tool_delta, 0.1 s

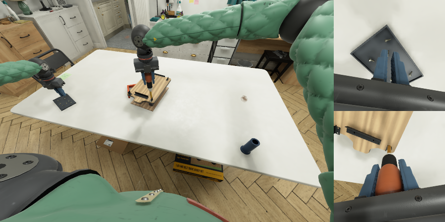R -93 386 533, 2 100 -2, 98 -2 20, 34. L -723 566 632, 0 100 0, 100 0 1, 9. Camera 606, 0 76 65, 100 0 0

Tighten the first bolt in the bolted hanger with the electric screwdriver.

R500499497500500500466 L500500501500500500501
